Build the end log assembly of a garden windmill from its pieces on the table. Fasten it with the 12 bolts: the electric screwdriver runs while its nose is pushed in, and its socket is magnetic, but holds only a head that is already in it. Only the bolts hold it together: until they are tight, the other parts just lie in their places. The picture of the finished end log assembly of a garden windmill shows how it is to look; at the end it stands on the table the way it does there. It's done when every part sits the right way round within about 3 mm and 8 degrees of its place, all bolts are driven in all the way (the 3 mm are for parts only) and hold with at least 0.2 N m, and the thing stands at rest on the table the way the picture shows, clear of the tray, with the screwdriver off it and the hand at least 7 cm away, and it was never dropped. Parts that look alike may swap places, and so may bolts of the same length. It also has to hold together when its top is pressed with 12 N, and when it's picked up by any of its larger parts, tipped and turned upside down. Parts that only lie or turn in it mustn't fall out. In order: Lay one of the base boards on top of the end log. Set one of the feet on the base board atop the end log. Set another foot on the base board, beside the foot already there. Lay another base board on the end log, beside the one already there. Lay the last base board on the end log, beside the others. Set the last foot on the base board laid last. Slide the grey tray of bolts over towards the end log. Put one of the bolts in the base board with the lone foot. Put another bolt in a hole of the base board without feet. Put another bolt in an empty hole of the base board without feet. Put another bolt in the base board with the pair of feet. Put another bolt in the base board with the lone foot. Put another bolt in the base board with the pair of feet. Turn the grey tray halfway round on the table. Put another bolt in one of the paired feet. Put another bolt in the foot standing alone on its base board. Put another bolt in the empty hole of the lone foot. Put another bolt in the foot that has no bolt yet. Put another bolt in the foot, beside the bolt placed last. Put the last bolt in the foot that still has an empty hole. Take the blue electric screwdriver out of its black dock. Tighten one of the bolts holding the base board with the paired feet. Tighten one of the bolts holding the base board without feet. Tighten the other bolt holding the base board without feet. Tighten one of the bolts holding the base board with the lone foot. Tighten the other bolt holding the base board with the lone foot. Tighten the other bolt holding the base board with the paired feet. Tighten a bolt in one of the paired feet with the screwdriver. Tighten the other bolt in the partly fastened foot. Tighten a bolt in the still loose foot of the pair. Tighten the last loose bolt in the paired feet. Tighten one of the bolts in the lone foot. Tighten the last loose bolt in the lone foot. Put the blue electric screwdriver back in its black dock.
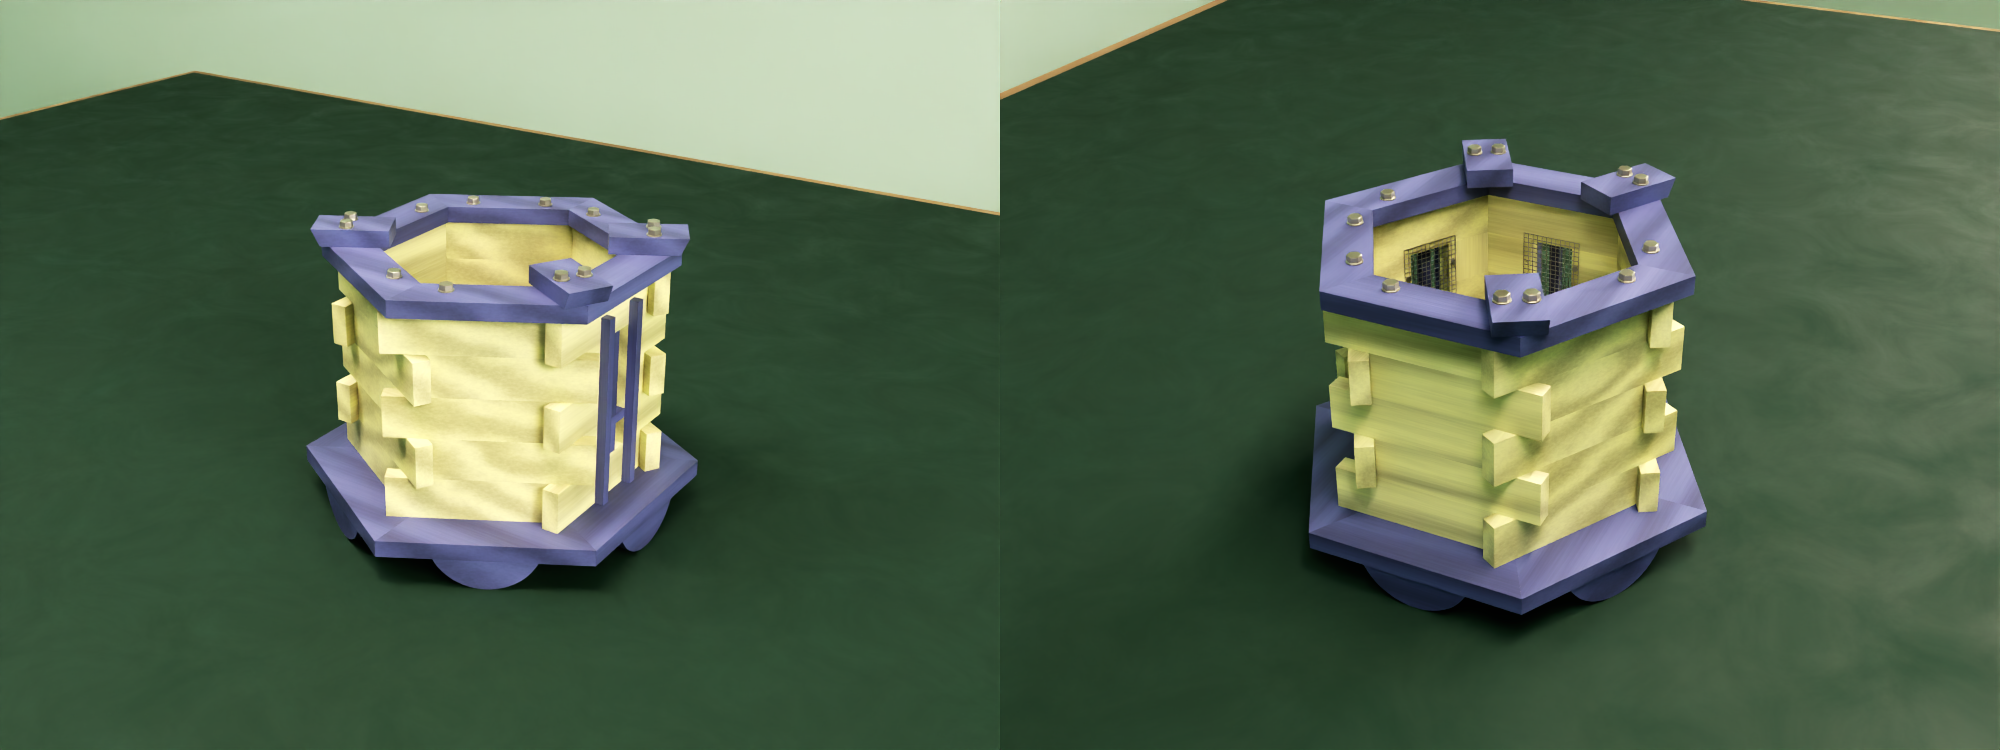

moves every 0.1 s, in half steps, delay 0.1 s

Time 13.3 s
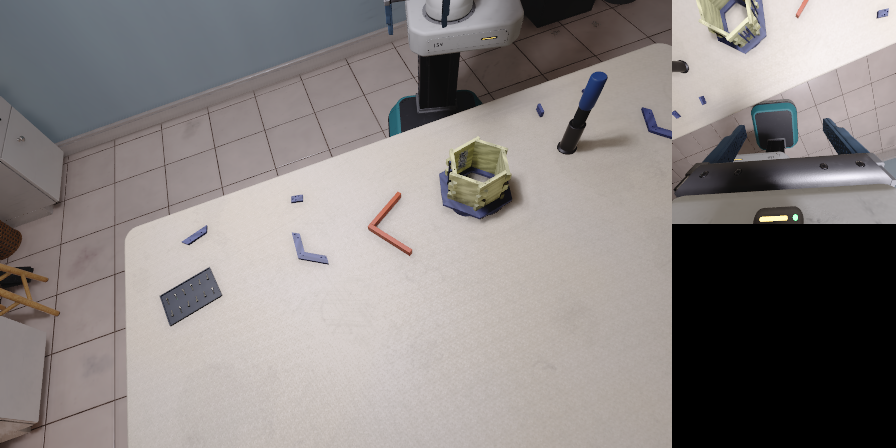C558 R524654467500600498400500504110e551570553

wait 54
R501500498
R504504493
R506510483
R512520468
R519528454
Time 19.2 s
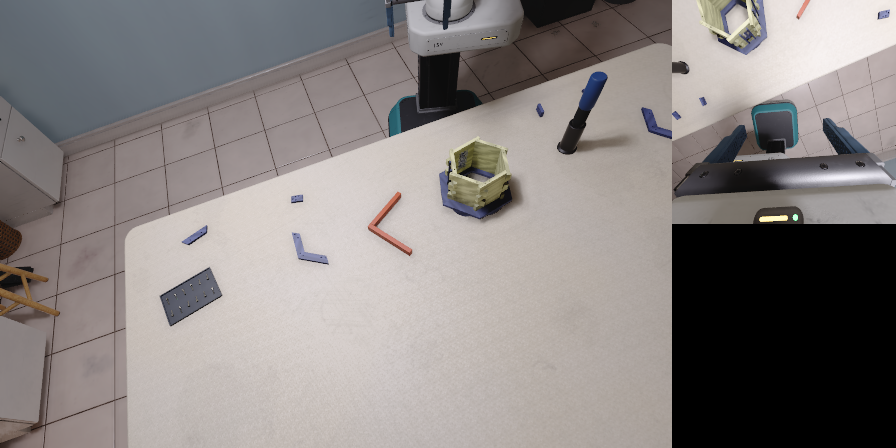C558 R525655464500600498400500504110e550571549

R527536435
R532544424
R535550419
R536550417
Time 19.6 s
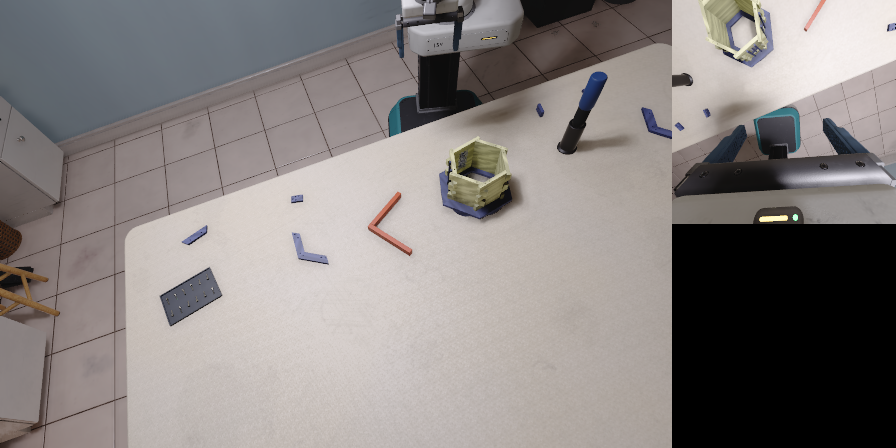C558 R531664450500600498400500504110e548575534

R536550417
R535550415
R535548415
R535548415
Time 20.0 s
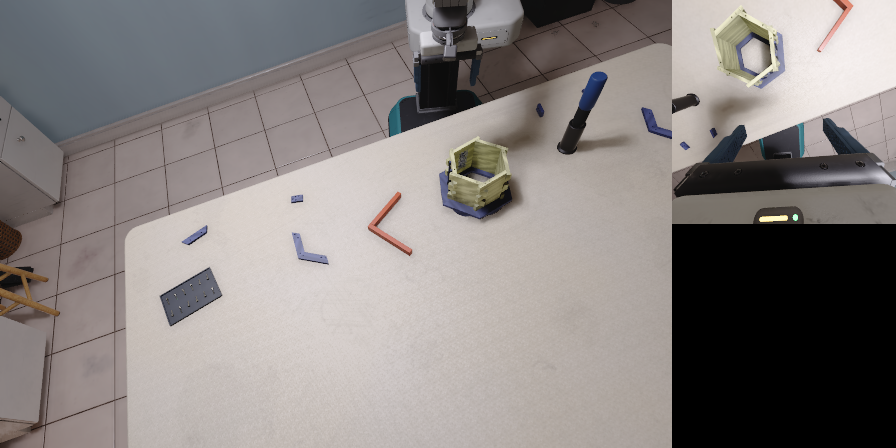C558 R538674432500600499400500504110e549583516

R534550416
R534550416
R531548417
R530544423
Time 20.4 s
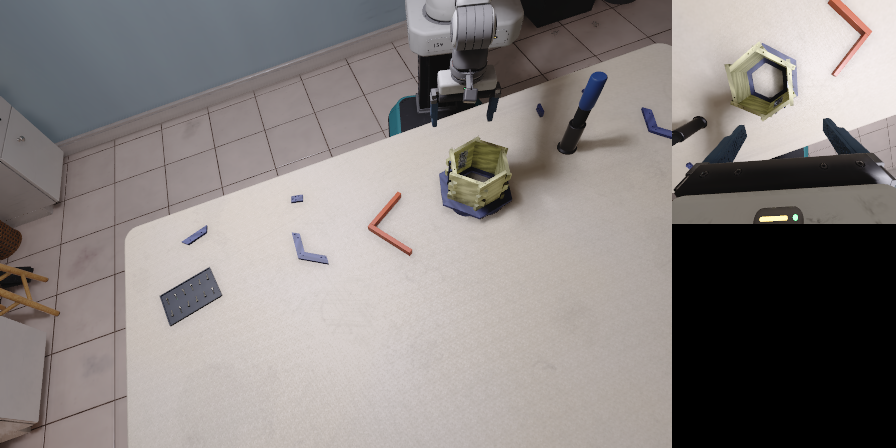C558 R546685414500600499400500504110e551595499

R527538435
R521530450
R513520466
R508510480
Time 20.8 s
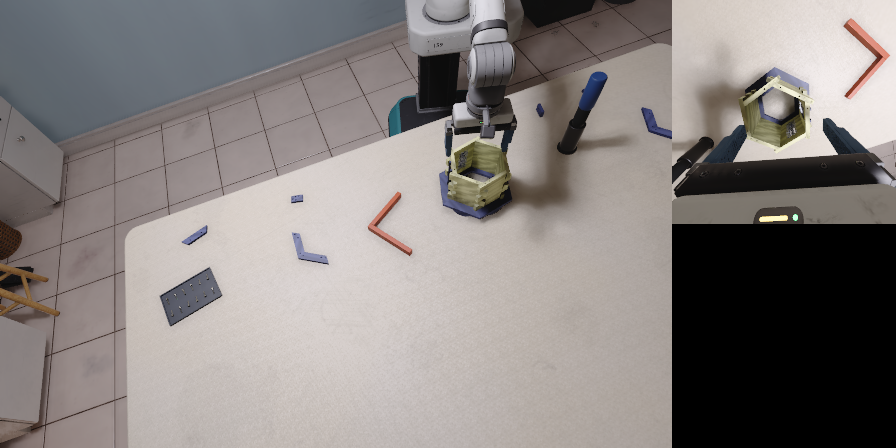C558 R551693401500600499400500504110e552605489

R505504491
hold
hold
hold
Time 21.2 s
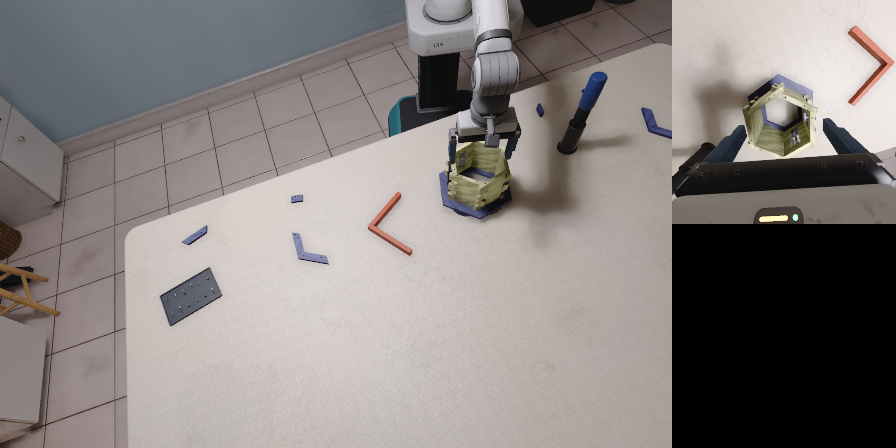C558 R552694399500600498400500504110e553606489

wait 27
R500498500
R500494500
R506488501
R517482502
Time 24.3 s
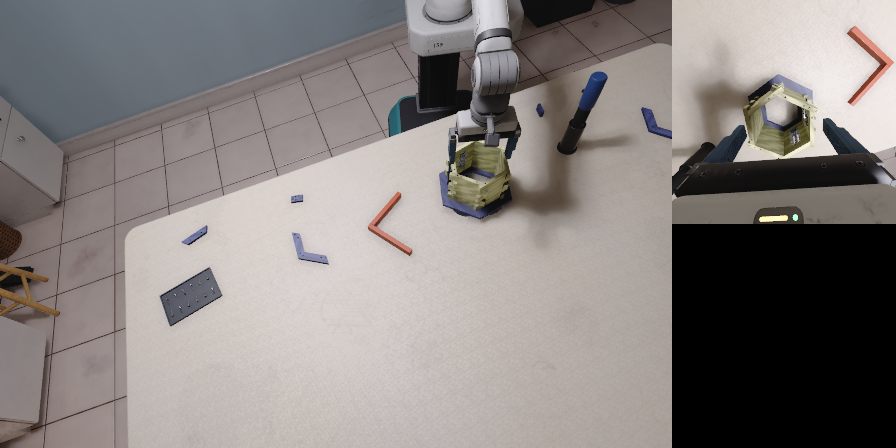C558 R552693399500600498400500504110e553606489

R532482503500500500460
R551482506500502500460
R571486510500502500460
R588492512500502500460
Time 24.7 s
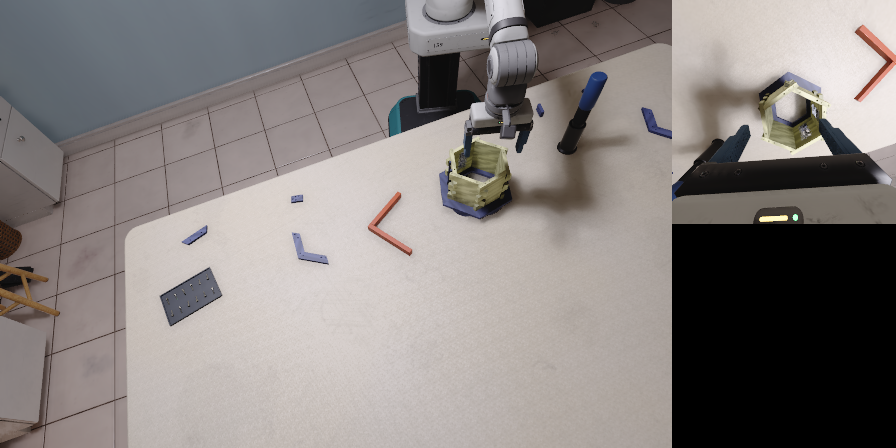C558 R563689400500600498400500505090e558604491

R599496513500502500460
R604498513500502500460
R606498512500502500463
R606498512
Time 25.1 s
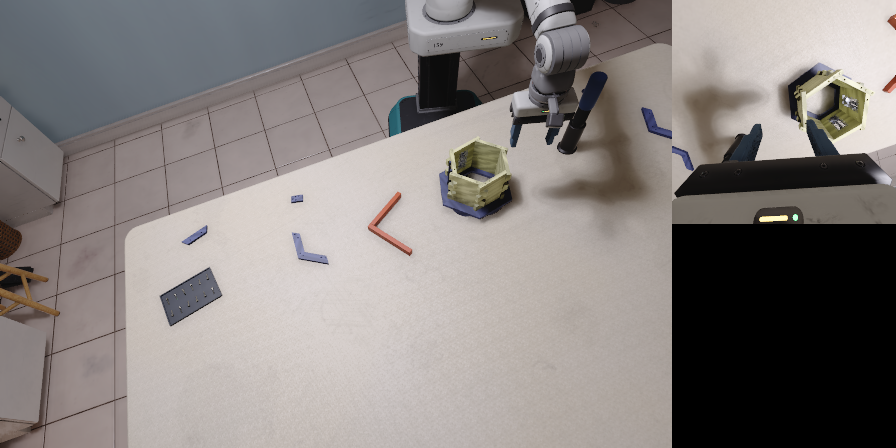C558 R585689403499600498400500506054e568603492

R608500513501502498500
R607500515
R605502514500502500500
R605500514
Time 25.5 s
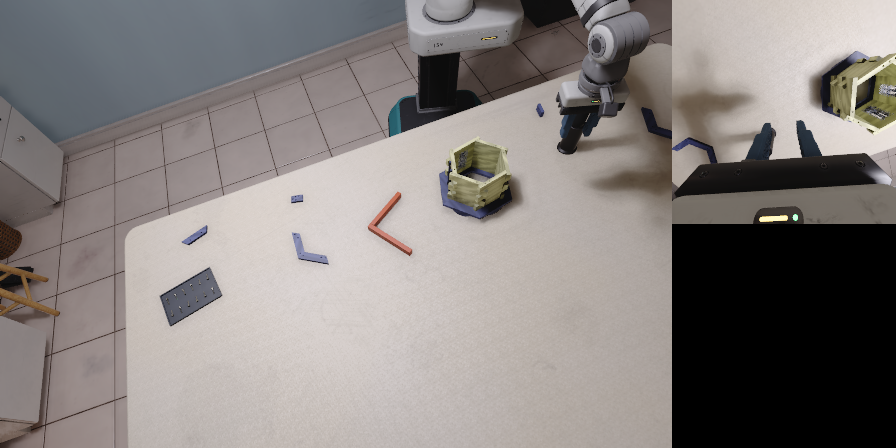C558 R608689406500600498400500508035e579606492

R606500512498502499500
R605500511
R603502515501502498500
R599506517501502498500
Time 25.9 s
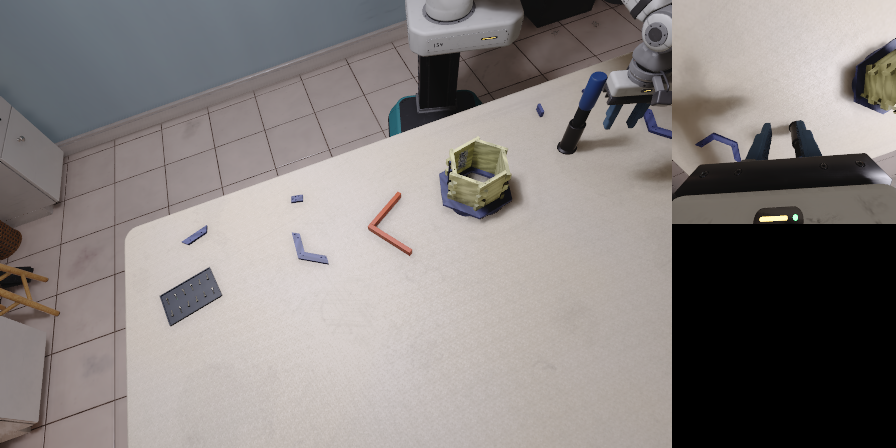C558 R630689408500600498400500509035e590611492

R594514524500502500500
R586524533500502500500
R576538544
R566548554499502497500
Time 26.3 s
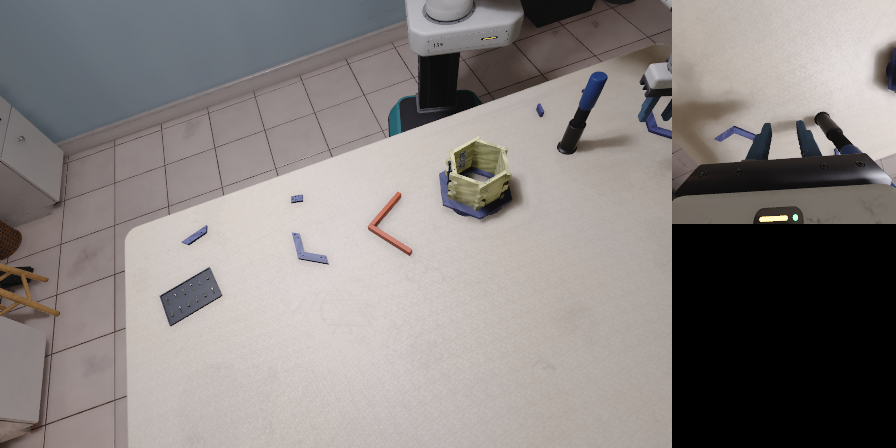C558 R649694415500600498401500510035e600616494

R561556561
R556560565500502500500
R556562565500504500500
R556562567
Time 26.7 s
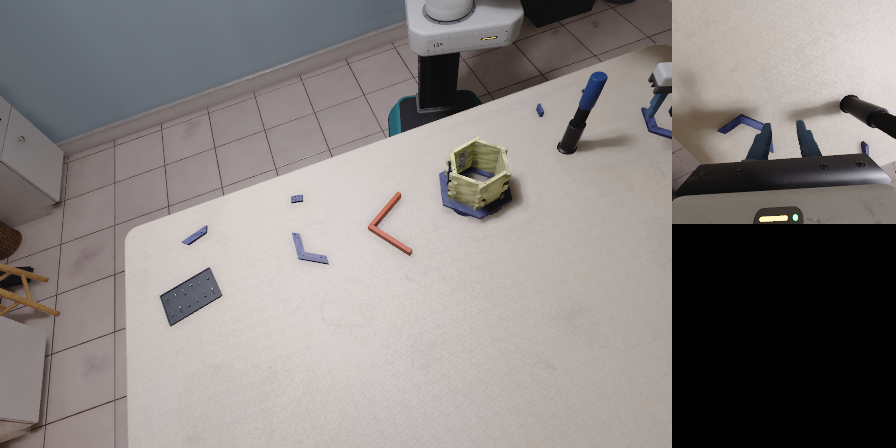C558 R662707429500600498401500513035e607616499

R552560565
R547556558500502500500
R539550547
R529540535
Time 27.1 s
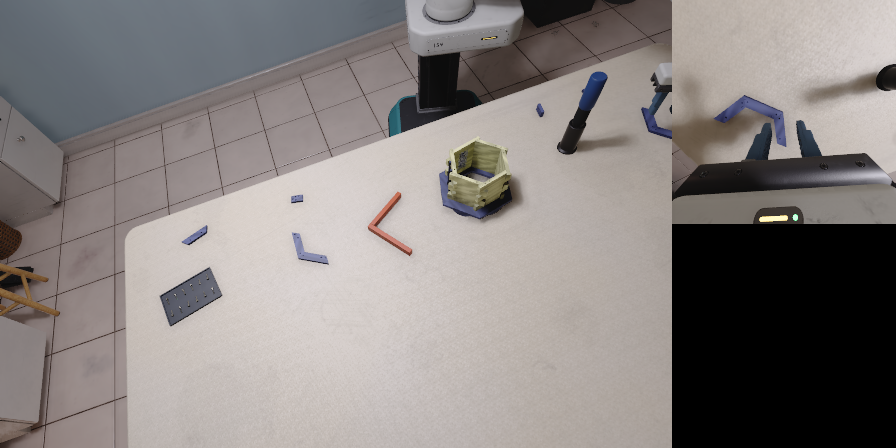C558 R672719441500600498401500514035e614618503

R518528523
R510518512
R504510505
hold
